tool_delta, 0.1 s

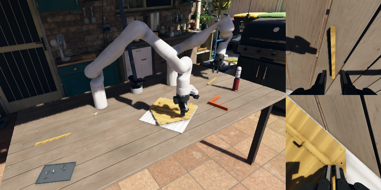R 202 588 869, 5 100 7, 18 7 -98, 6. L 612 552 1448, -29 91 -31, 72 0 -69, 26. Camera 641, -3 46 89, 100 7 0

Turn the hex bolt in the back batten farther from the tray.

R500499501499501509500 L500500500
